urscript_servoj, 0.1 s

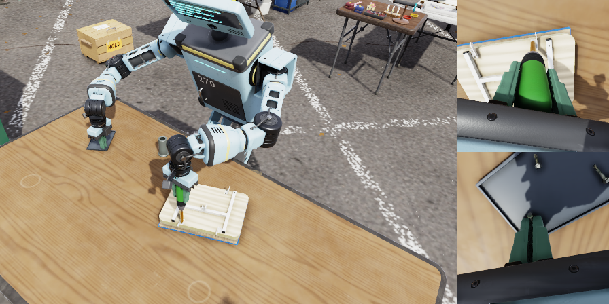R joints 71 50 -59 91 64 -86 -70, 505 -337 15, 0 0 -100, -97 -25 0, 3. L joints 110 30 -83 64 84 -93 34, 632 255 191, -1 0 -100, 2 -100 0, 33. Torso joints 430. Base. Camera 1232 803 1094, -64 -40 -65, -58 81 7
servoj([1.2391, 0.8674, -1.0301, 1.5905, 1.1098, -1.5081, -1.2178]) # right
rq_move(249) # right
servoj([1.9176, 0.5298, -1.4459, 1.1086, 1.4740, -1.6229, 0.5863]) # left
rq_move(179) # left
set_torso([0.430])
set_base([0.000, 0.000, 0.0000])

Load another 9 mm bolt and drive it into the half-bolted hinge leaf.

servoj([1.2377, 0.8667, -1.0306, 1.5884, 1.1088, -1.5054, -1.2187]) # right
rq_move(241) # right
servoj([1.9151, 0.5270, -1.4456, 1.1050, 1.4721, -1.6211, 0.5853]) # left
rq_move(202) # left
